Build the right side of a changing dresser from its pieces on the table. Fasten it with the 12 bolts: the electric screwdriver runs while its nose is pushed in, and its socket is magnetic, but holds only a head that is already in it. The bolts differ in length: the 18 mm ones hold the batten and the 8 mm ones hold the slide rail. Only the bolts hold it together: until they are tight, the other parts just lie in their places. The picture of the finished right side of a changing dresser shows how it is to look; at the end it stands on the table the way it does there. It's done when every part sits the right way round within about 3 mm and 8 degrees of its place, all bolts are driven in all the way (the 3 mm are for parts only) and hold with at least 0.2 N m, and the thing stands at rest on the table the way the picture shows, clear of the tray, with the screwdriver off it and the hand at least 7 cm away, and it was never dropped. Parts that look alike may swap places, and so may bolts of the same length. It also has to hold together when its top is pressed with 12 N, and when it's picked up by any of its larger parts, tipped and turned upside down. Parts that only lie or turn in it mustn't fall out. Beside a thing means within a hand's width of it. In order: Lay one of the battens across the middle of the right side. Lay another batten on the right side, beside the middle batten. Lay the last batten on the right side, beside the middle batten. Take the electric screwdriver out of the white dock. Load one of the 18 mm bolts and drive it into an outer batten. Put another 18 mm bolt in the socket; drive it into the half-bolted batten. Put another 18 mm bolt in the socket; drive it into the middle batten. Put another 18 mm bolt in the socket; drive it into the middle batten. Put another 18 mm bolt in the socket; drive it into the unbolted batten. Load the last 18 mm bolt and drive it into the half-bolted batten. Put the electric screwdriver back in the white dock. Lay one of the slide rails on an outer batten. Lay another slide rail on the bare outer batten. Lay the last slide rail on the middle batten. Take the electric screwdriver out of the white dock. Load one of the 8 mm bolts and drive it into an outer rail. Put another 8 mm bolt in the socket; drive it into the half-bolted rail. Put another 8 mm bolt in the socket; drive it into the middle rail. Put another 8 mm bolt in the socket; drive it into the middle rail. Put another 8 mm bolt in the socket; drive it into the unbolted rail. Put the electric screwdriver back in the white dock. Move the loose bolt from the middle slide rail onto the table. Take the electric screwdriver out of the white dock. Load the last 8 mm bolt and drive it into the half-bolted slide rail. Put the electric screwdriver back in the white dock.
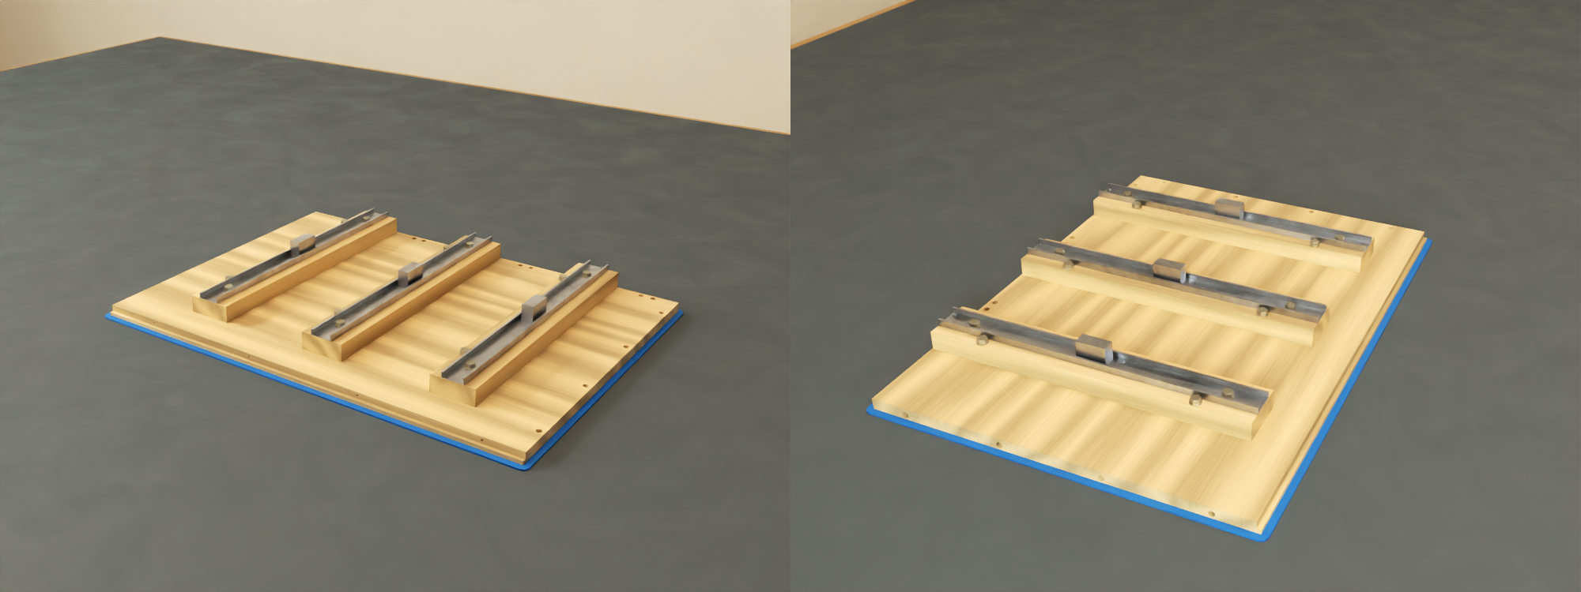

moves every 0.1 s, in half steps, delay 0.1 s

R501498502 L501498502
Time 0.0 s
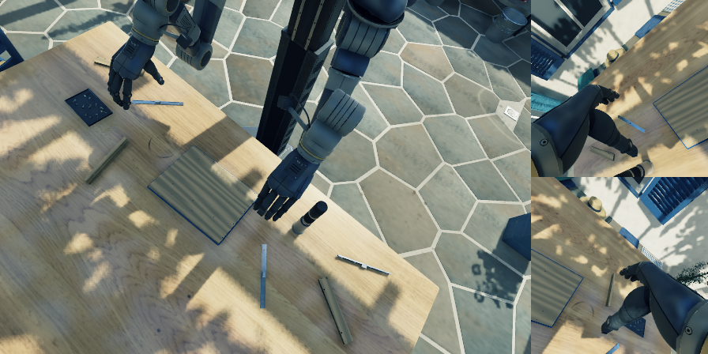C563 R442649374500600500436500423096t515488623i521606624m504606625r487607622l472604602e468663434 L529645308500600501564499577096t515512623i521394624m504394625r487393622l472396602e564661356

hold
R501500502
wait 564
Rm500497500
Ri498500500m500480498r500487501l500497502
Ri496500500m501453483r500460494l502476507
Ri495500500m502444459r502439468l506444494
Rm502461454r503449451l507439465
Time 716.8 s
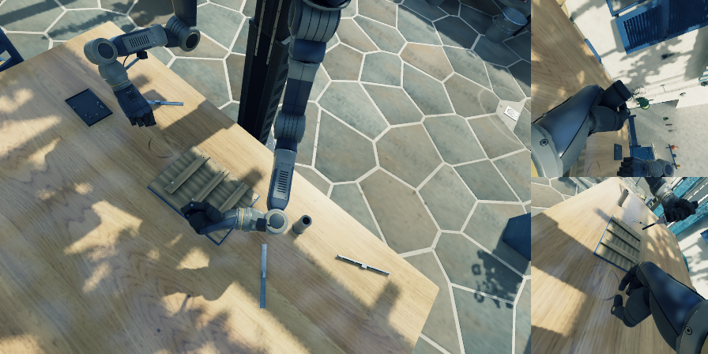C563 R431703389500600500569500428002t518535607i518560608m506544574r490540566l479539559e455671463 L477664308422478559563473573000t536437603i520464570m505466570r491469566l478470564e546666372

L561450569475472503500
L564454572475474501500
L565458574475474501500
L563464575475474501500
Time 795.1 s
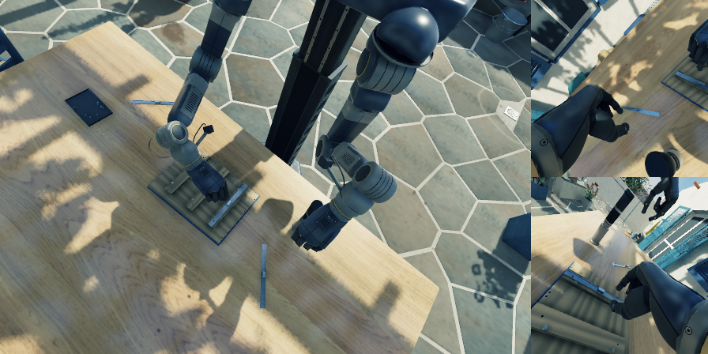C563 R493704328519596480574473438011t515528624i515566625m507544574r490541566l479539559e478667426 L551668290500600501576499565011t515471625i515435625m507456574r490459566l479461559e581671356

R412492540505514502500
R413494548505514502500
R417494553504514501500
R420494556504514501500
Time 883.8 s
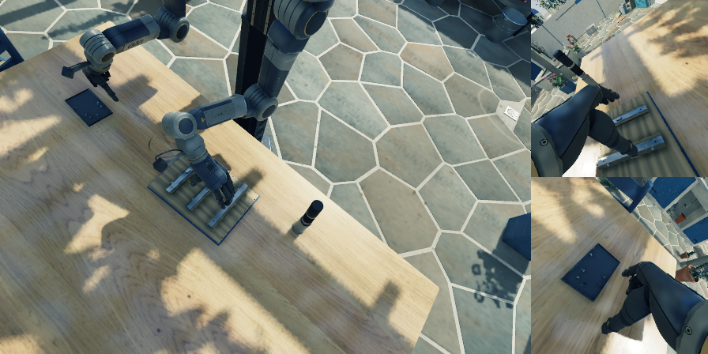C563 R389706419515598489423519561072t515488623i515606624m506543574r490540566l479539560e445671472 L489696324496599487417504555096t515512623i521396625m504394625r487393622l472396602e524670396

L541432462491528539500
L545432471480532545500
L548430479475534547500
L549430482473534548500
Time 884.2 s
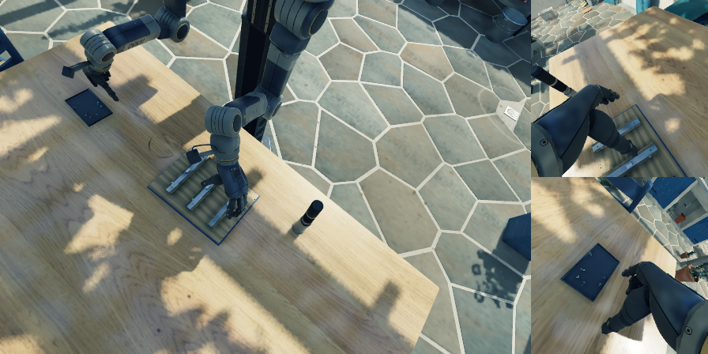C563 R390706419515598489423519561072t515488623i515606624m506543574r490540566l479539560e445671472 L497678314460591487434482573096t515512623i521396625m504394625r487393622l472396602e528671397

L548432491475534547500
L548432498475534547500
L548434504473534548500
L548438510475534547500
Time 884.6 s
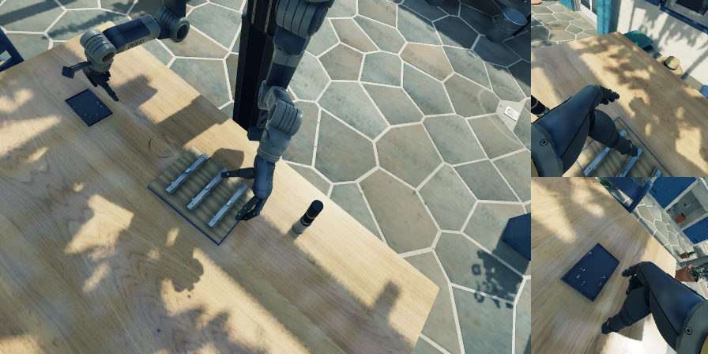C563 R390706419515598489423519561072t515488623i515606624m506543574r490540566l479539560e445671472 L507662311428568486463479591096t515512623i521396625m504394625r487393622l472396602e534672404

L549442518475534547500
L549444525475534549500
L548450532475536549500
L545460541475536547500
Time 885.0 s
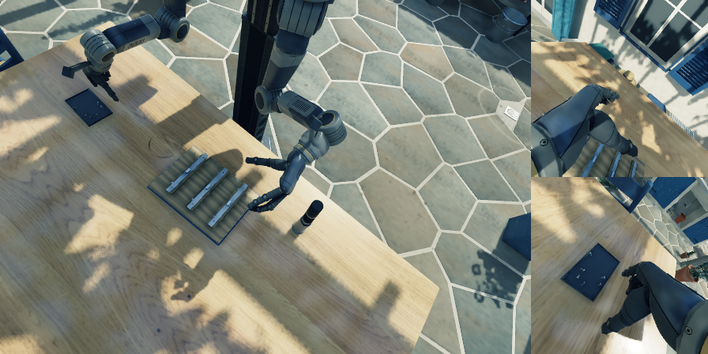C563 R390706419515598489423519561072t515488623i515606624m506543574r490540566l479539560e445671472 L517649316407535498494490599096t515512623i521396625m504394625r487393622l472396602e533672402

L542470551477530542500
L537478555481526535500
L527486546487520524500
L516492532493512515500
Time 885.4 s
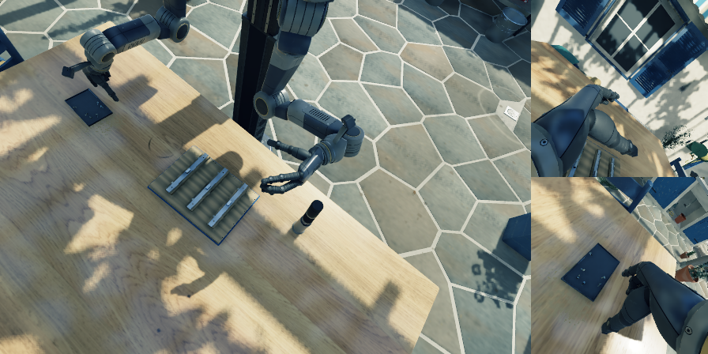C563 R390706419515598489423519561072t515488623i515606624m506543574r490540566l479539560e445671472 L526642327401508514515508599096t515512623i521396625m504394625r487393622l472396602e533671398

L506496517
L500498506
hold
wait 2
B500502500
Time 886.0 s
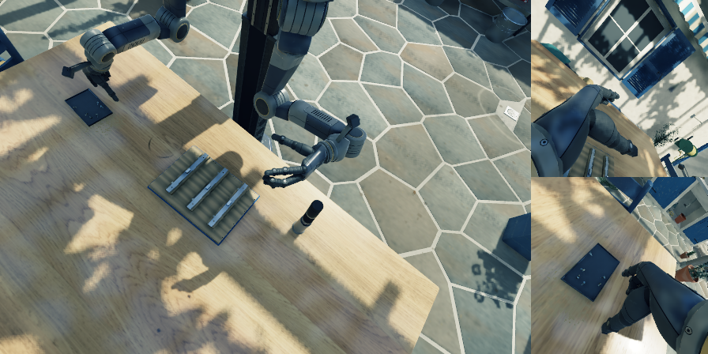C563 R390706419515598489423519561072t515488623i515606624m506543574r490540566l479539560e445671472 L527641330402504518518511598096t515512623i521396625m504394625r487393622l472396602e533671399

B500510500
L503500501 B500522500
B500534500
B500544500
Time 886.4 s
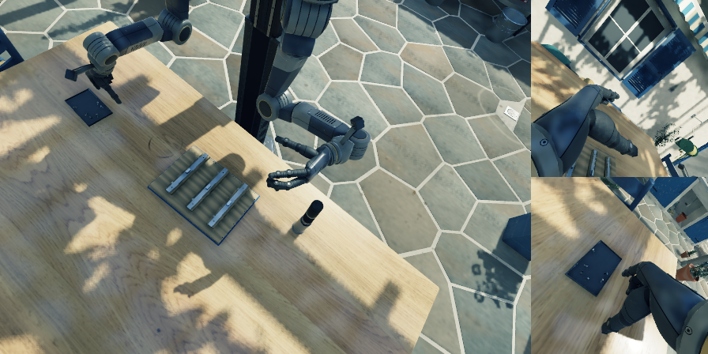C563 R394706415515598488423519561072t515488623i515606624m506543574r490540566l479539560e448671469 L531641327402505518518511598096t515512623i521396625m504394625r487393622l472396602e537671396

B500552500
B500557500
B500558500
B500556500
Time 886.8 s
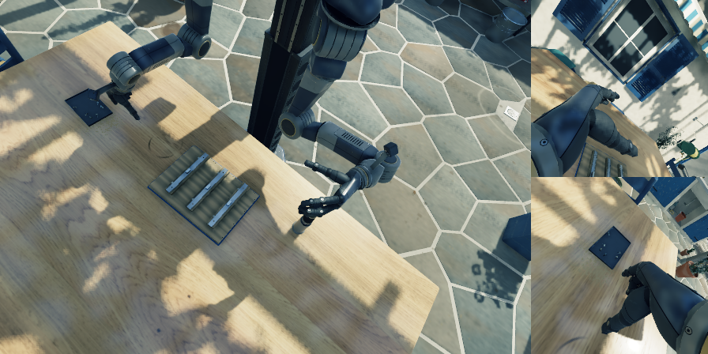C563 R413706399515598489423519560072t515488623i515606624m506543574r490540566l479539560e465671455 L551641311402504518518510598096t515512623i521396625m504394625r487393622l472396602e554671381

B500551500
B500544500
B500535500
B499523500
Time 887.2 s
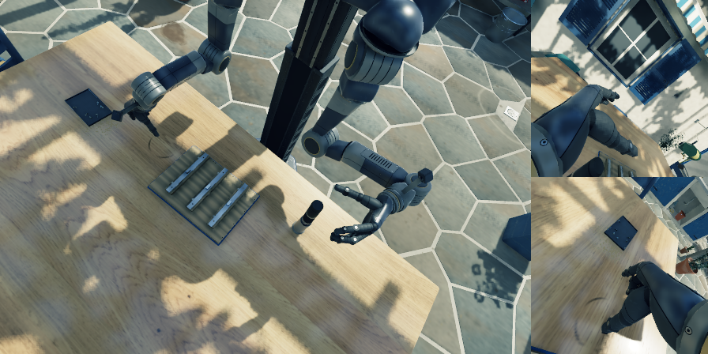C563 R430706385515598489423518561072t515488623i515606624m506543574r490540566l479539560e483671440 L568641296402504518518510598096t515512623i521396625m504394625r487393622l472396602e571671367

B499510500
hold
hold
hold
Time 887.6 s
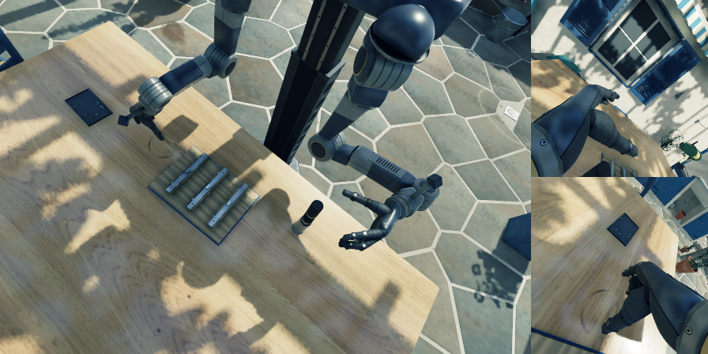C563 R433706383515598489423519561072t515488623i515606624m506543574r490540566l479539560e488671436 L570641295402504518518511598096t515512623i521396625m504394625r487393622l472396602e576671363

hold
hold
hold
hold
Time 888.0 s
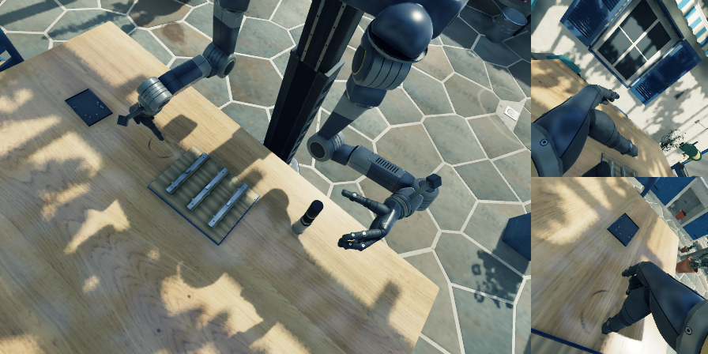C563 R433706383515598489423519560072t515488623i515606624m506543574r490540566l479539560e488671437 L571641294402504518518510598096t515512623i521396625m504394625r487393622l472396602e576671363

hold
hold
hold
hold
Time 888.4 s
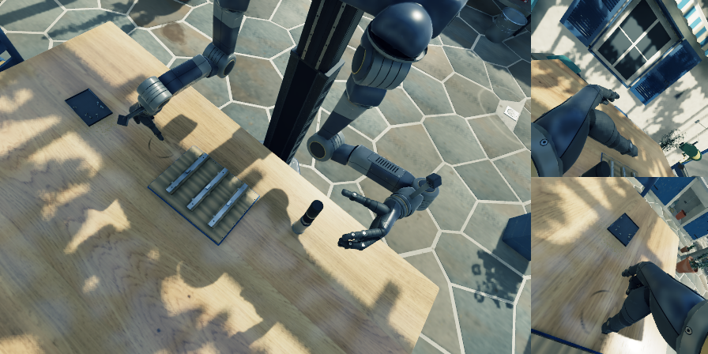C563 R433706383515598489423519561072t515488623i515606624m506543574r490540566l479539560e488671436 L570641294402504518518510598096t515512623i521396625m504394625r487393622l472396602e576671363

hold
hold
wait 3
L504506505
L510518509
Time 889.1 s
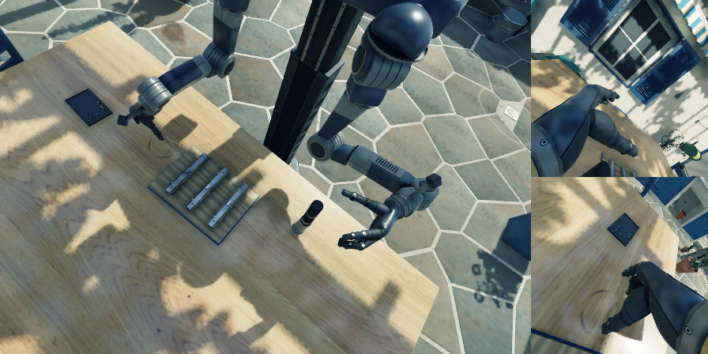C563 R433706383515598489423519561072t515488623i515606624m506543574r490540566l479539560e488671436 L570641295402504518518511598096t515512623i521396625m504394625r487393622l472396602e576671363

L517536513
L524556519
L527570522
L530580523
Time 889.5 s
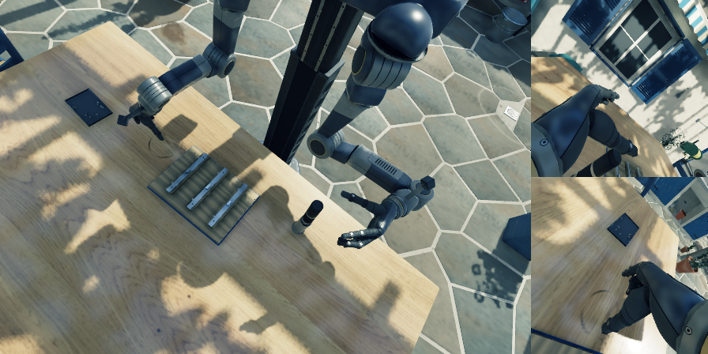C563 R433706383515598489423519561072t515488623i515606624m506543574r490540566l479539560e488671436 L574651298402504518518510598096t515512623i521396625m504394625r487393622l472396602e576671366

L525586523
L521586524
L513578525
L506568523e504500511
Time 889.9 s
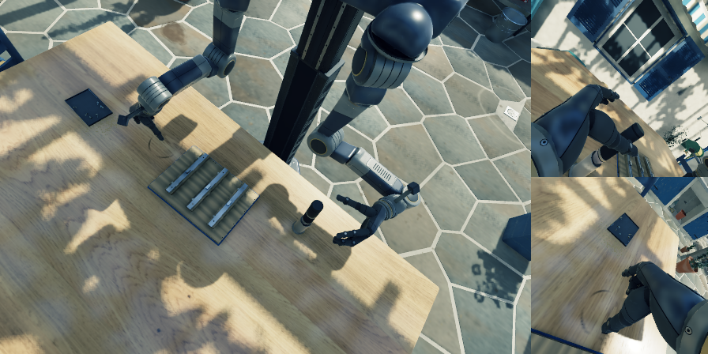C563 R433706383515598489423519561072t515488623i515606624m506543574r490540566l479539560e488671436 L580670302402504517518511598096t515512623i521396625m504394625r487393622l472396602e576672368

L499554522
L498534518
L495518510
L498506505
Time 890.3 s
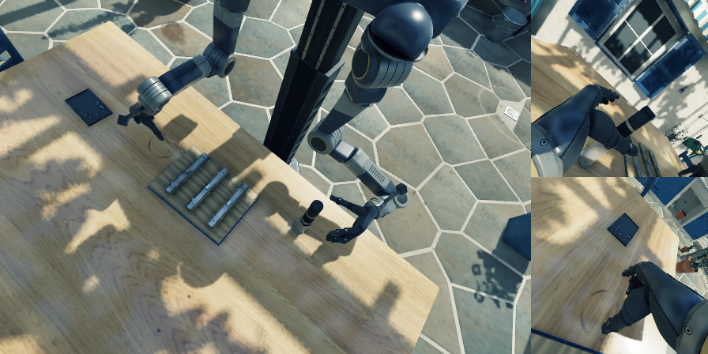C563 R433706383515598489423519561072t515488623i515606624m506543574r490540566l479539560e488671436 L579681306402504518518511598096t515512623i521396625m504394625r487393622l472396602e577672370

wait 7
L501500502
hold
hold
hold
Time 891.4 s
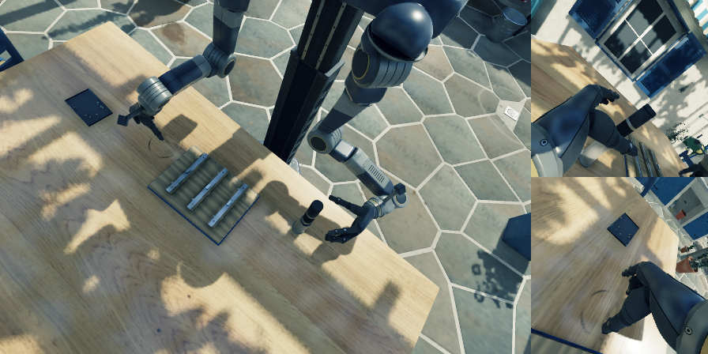C563 R433706383515598489423519561072t515488623i515606624m506543574r490540566l479539560e488671436 L579681307402504518518510598096t515512623i521396625m504394625r487393622l472396602e576672371

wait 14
L492500503
L482500504
L469500509
L455502512
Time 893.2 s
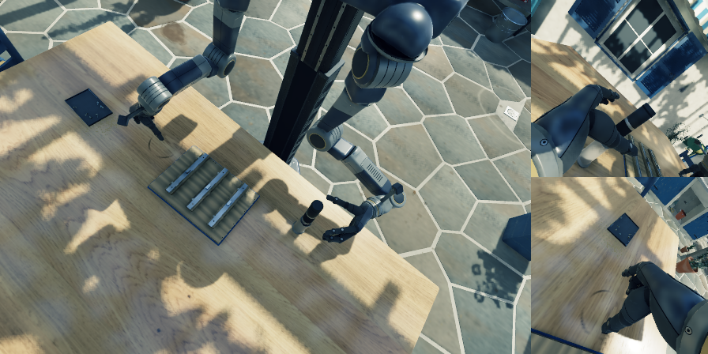C563 R433706383515598489423519561072t515488623i515606624m506543574r490540566l479539560e488671436 L576681307402504518518510598096t515512623i521396625m504394625r487393622l472396602e576671373

L447504513
L445504512
L445502512e495490544
L446502511
